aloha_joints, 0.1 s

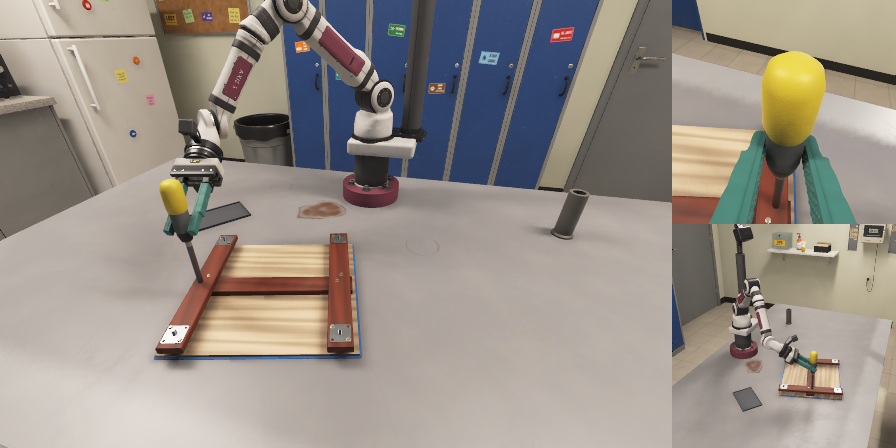R joints 42 44 100 84 56 27, 516 -226 158, 85 22 -49, 25 -97 0, 29. Camera 867 158 434, -81 -26 -52, -29 96 -2
[0.734, 0.765, 1.751, 1.459, 0.971, 0.463, 0.36]

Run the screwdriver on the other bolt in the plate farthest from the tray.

[0.731, 0.772, 1.747, 1.455, 0.963, 0.472, 0.00]
